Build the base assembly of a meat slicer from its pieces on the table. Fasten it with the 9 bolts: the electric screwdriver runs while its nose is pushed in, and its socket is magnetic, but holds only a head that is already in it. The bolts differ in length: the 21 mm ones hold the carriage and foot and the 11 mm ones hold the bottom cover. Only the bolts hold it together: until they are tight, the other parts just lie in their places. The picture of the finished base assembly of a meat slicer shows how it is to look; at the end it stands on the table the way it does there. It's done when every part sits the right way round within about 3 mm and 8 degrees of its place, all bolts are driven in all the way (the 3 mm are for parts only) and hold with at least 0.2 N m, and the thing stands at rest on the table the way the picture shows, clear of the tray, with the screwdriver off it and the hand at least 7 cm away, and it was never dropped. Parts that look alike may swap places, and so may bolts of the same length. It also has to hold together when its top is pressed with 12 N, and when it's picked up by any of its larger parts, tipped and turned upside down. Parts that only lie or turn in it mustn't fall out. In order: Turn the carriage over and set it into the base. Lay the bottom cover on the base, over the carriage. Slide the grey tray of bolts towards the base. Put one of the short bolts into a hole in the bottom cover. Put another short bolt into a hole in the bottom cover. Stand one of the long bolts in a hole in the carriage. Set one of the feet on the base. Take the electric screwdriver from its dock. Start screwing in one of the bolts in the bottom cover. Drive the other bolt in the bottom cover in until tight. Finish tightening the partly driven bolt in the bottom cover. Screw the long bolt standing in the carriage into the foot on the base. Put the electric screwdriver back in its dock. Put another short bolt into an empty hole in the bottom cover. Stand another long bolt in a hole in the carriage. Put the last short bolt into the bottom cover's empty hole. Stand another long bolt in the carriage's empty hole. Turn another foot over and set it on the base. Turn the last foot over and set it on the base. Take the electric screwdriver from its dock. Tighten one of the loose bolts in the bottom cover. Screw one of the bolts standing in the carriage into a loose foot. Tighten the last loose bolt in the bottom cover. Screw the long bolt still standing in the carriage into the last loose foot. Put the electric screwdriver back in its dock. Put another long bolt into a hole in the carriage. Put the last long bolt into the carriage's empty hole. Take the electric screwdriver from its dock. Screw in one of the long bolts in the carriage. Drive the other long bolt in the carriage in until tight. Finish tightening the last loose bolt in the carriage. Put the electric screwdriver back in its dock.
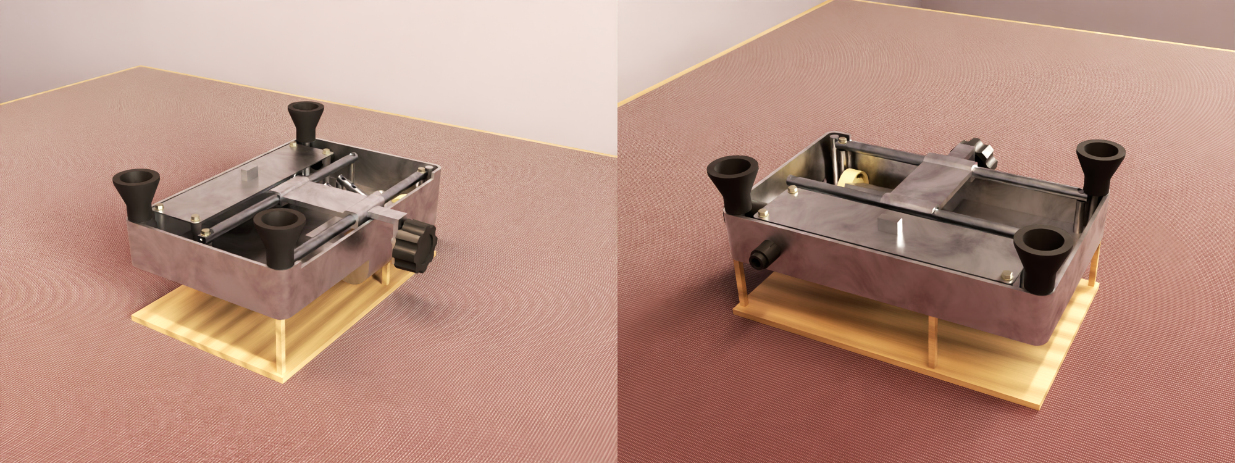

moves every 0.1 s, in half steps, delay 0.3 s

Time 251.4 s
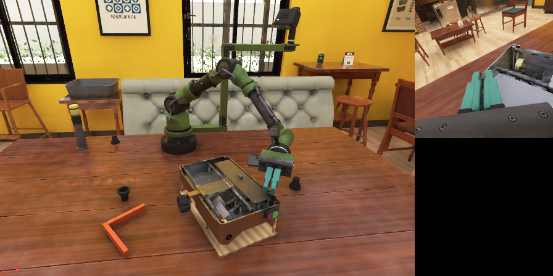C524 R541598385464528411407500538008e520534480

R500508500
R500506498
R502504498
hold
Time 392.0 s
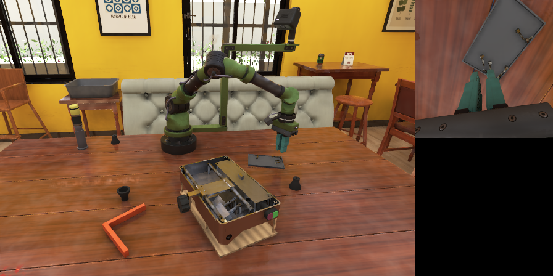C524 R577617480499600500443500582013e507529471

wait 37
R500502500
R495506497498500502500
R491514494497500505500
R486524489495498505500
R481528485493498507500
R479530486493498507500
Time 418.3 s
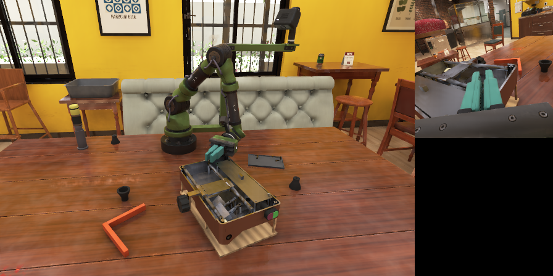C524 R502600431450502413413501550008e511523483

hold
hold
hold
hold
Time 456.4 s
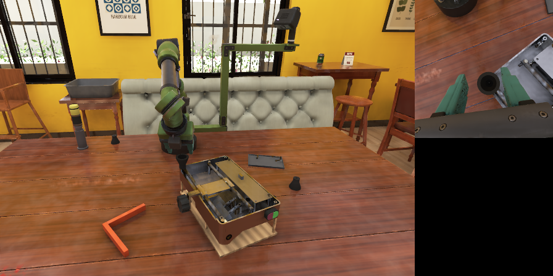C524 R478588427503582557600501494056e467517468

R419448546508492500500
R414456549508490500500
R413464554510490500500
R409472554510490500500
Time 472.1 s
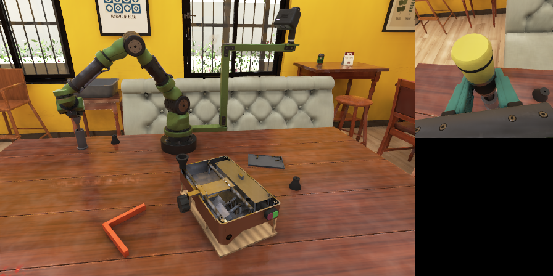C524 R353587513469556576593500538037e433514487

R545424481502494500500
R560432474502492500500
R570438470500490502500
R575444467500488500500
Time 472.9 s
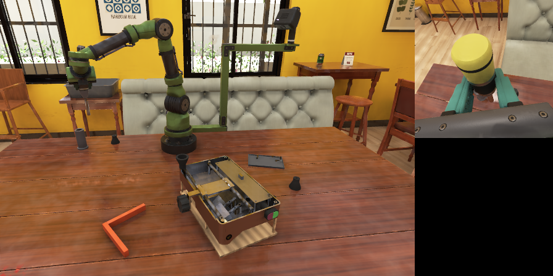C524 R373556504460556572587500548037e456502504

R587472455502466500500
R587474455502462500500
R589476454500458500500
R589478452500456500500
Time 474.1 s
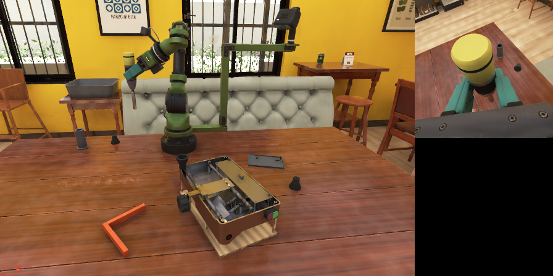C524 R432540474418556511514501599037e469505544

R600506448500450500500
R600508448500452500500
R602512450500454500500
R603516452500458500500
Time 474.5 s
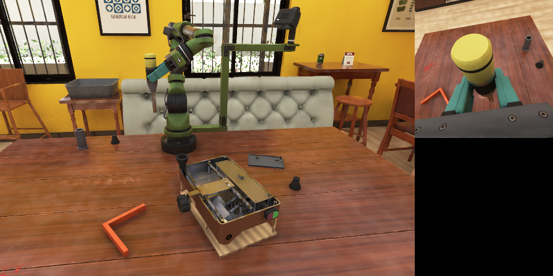C524 R453541463420556480476501597037e465505545

R603520452500460500500
R603524454500464500500
R602530456500468500500
R598536457500472498500
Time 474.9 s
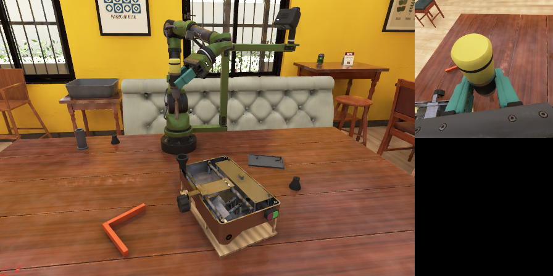C524 R475544452430556455446500584037e464503538

R594540459500476498500
R590546462500482500500
R583550466500486500500
R572548470500490498500
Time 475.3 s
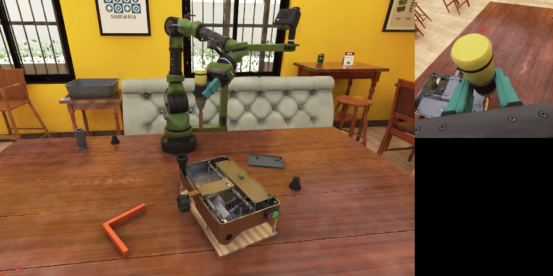C524 R496550443442556441428500570037e468500524

R559538476500492498500
R542528484500494500500
R524516489500496500500
hold
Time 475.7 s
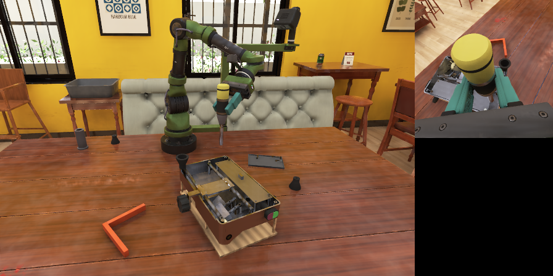C524 R512560435448556436422500563037e476501506

R502502500
hold
R500500500498500500500
R500498500
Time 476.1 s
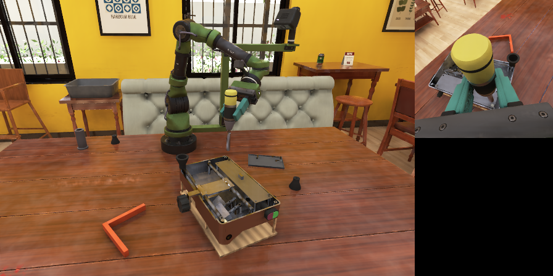C524 R517563434449556434421500561037e479503500

hold
hold
hold
hold
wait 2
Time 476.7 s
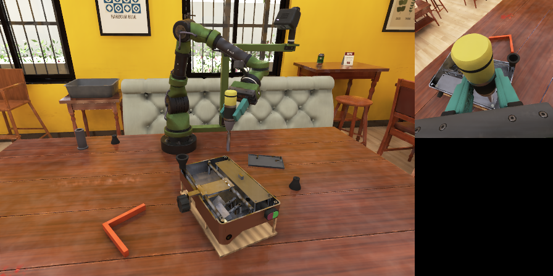C524 R517564434449556434421501561037e479503500

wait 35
R502504502
R503516506
R503526507
R505532507
R505526507
R503516504
R500508502
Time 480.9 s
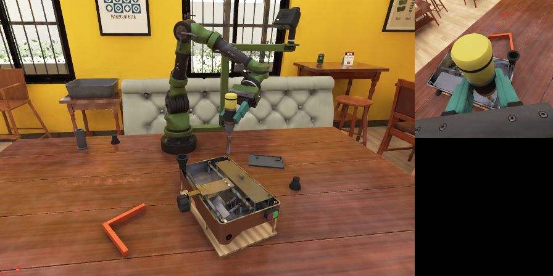C524 R517567434449555434421501561037e480503499

R500506500
R500504500
R498504502
R498504502
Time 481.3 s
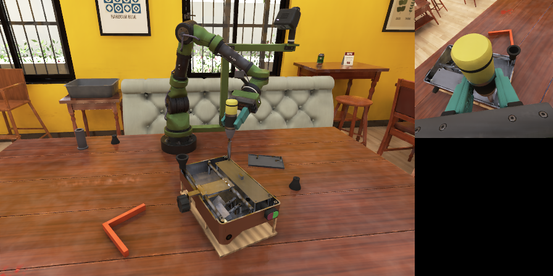C524 R518571435449555434421501561037e482504497

hold
hold
hold
hold
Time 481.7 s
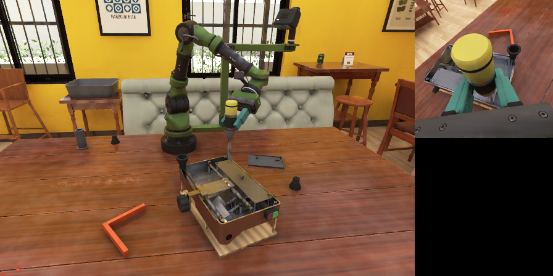C524 R518572435450555433421502561037e482504496

hold
R498506500
R500508500
R500508500
hold
R498504498
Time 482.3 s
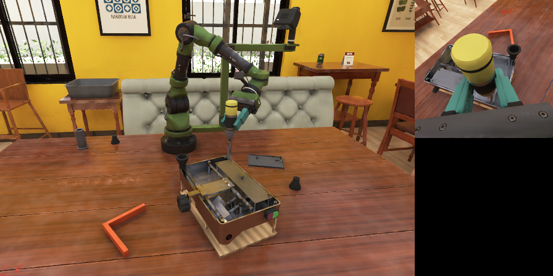C524 R518572435450555433421501561037e482504496

R498500498
hold
hold
hold
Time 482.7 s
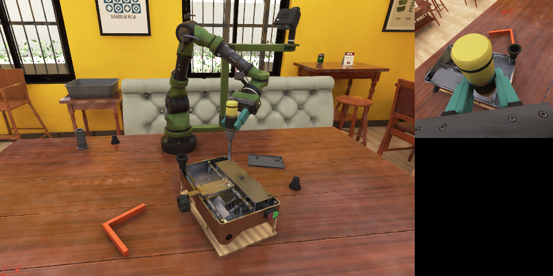C524 R518572435450555433421502561037e482504496

hold
hold
hold
R500502502
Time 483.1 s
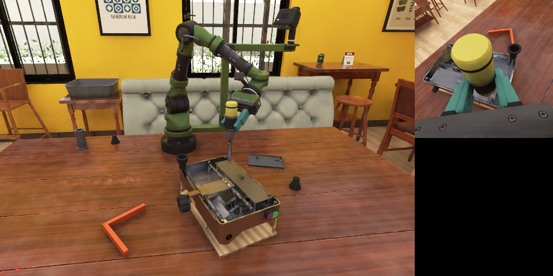C524 R518573435450556434421501561037e482504496

R498506502
R498508500
hold
R500506500
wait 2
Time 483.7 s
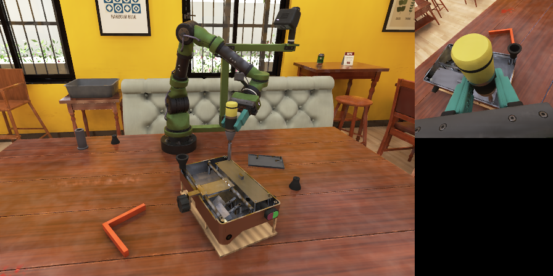C524 R518573435450555433421502561037e482504496

R498506502
hold
R496506503
R496506501
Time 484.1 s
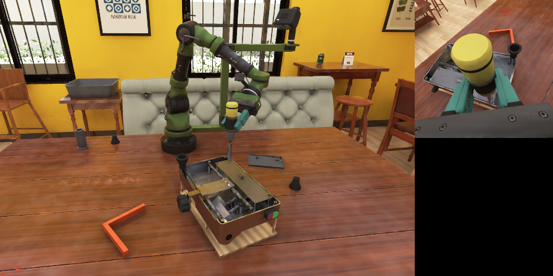C524 R518573435450555433421501561037e483504495

hold
hold
R498506498
hold
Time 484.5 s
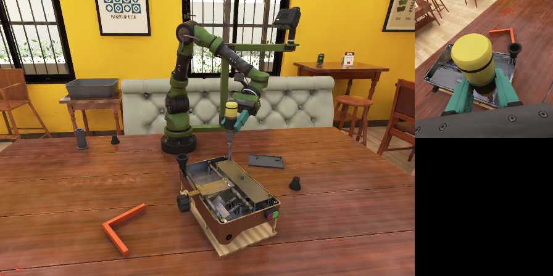C524 R518574435450555433421502561037e482504496

R498504498
R500504500
hold
hold
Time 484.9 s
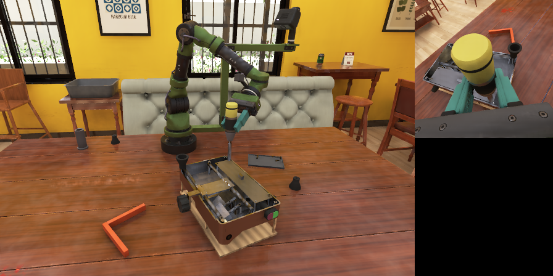C524 R518574435450555433421502561037e482504496

R496504501
hold
hold
hold
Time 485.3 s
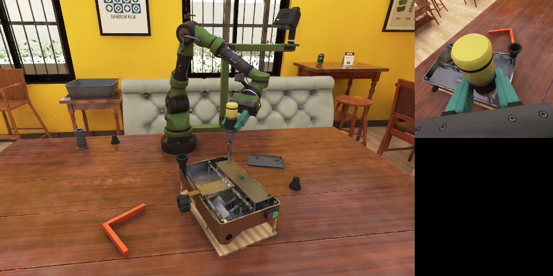C524 R518574435450555433421501561037e483505495

hold
hold
hold
hold
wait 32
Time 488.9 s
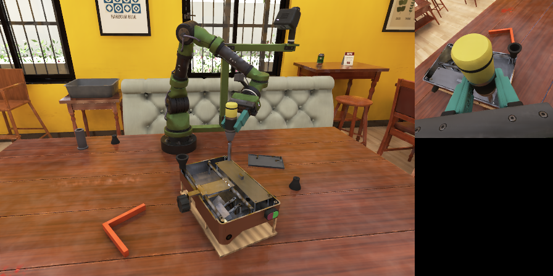C524 R518574435450555433421502561037e482504496

hold
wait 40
R498500500
R500496498
R501484494
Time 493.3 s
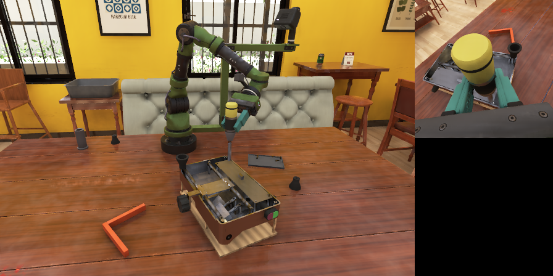C524 R518574435450555433421502561037e482504496

R506470487
R515460471
R523460453
R532464433
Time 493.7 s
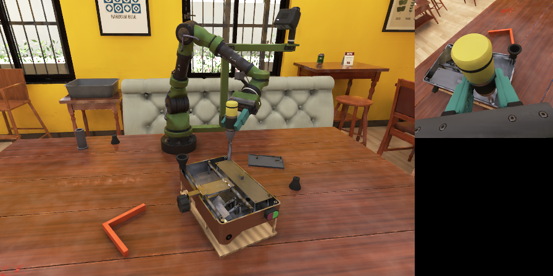C524 R518571434449556434421501561037e482504496

R539470417
R543480408
R545488404
R545494404
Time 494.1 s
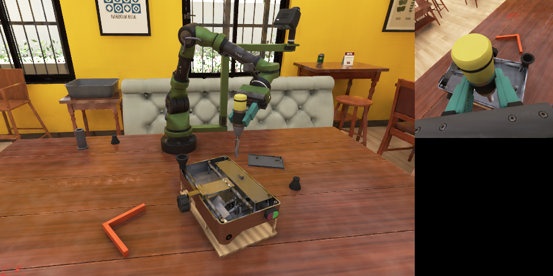C524 R524564422449556435421500562037e485506492

R545498404
R542504412e549564448
R536508424
R526508444
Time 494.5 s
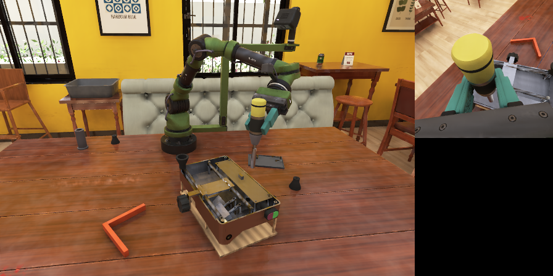C524 R533562401449556435421500562037e495516479

R518504466
R511500484
hold
R502498500
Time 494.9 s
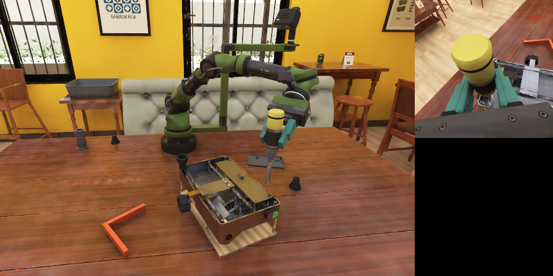C524 R540564386449556435421500561037e505529469

hold
hold
R500498500
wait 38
R500502502
R500510508
R497518515
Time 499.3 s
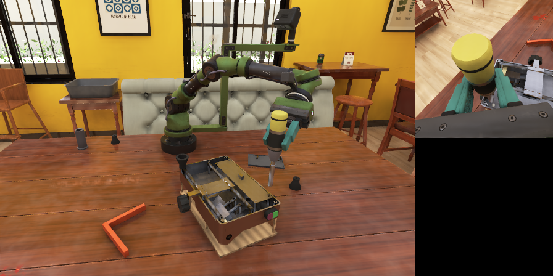C524 R541564385450556434421501561037e507532468

R496528521
R496534521
R497526515
R499514506
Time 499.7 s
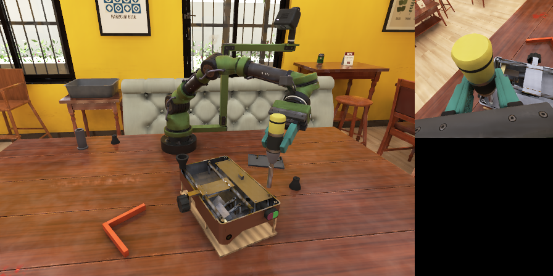C524 R541567387450556434421501561037e506530469

R502506500
R502502498
R502498498
R503496495
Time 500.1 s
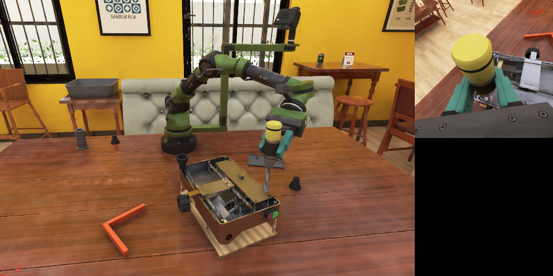C524 R540572389450556434421501561037e504529469

hold
R502498498
R502498498
R502498498
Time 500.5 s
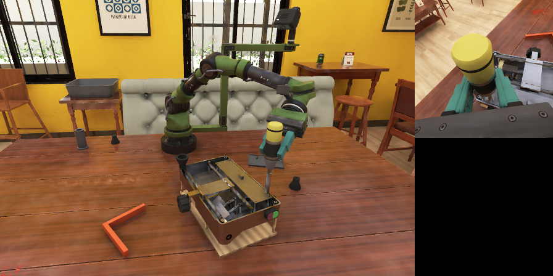C524 R541572389450556434421501561037e505529469

hold
R500496500
R500492500
R499484496
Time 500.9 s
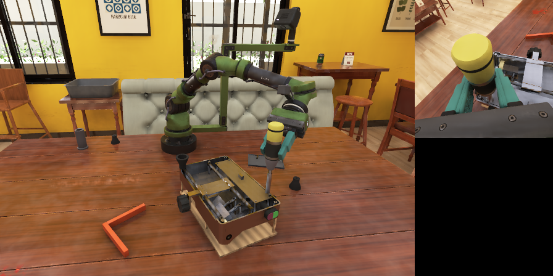C524 R541572388450556434421501561037e505530469

R500470490
R502464487
R502468487
R500478490
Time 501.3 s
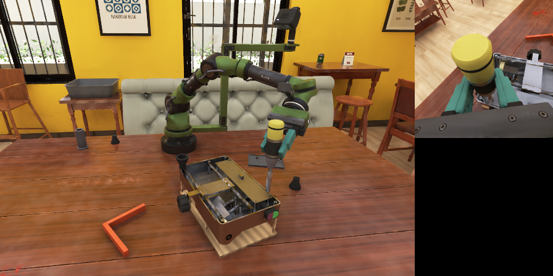C524 R541570387450556434421501561037e505530469

R501488496
hold
hold
hold
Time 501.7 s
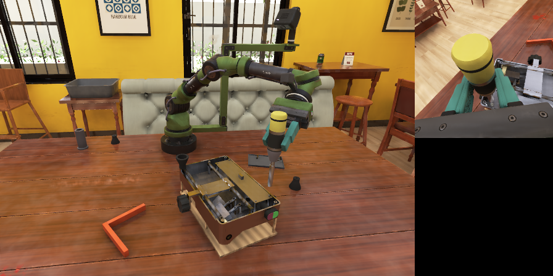C524 R541564385450556434421501561037e507531469

hold
hold
hold
hold
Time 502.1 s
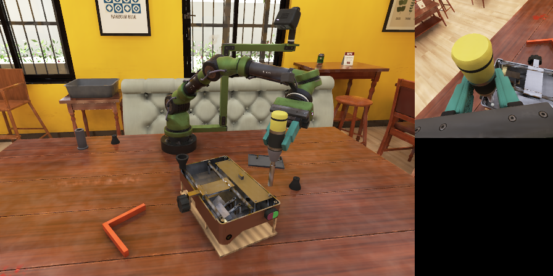C524 R541564385450556434421501561037e507531469

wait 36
R500502500
R503512504
R503522506
R505528505
R505526505e496506491
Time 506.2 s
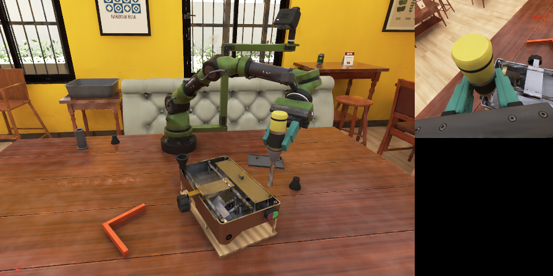C524 R541564385450556434421501561037e507531469

R503516504
R500508500
R500504500
R500504500
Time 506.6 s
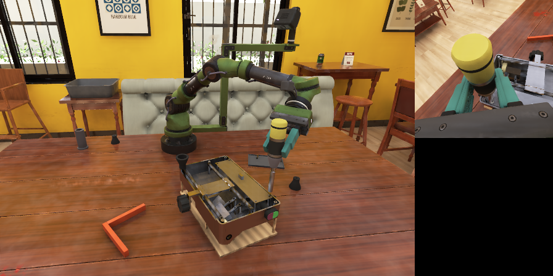C524 R542570386450556434421501561037e507532468

R498504502
R498504502
hold
hold
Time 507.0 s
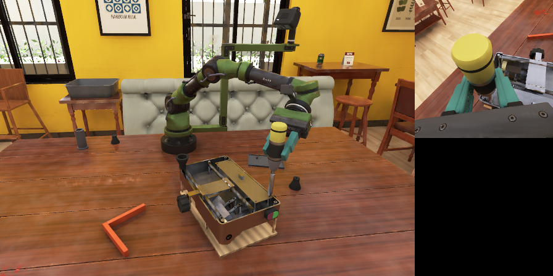C524 R542572386450556434421501561037e507533467

hold
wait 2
R500504500502500500500
R500506500
R500508500
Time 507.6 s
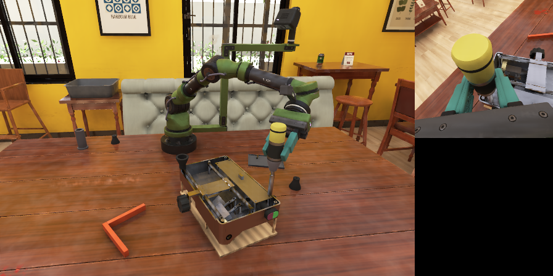C524 R542572386450555434421501561037e506532467

R500508500
R500508500
hold
R500508502
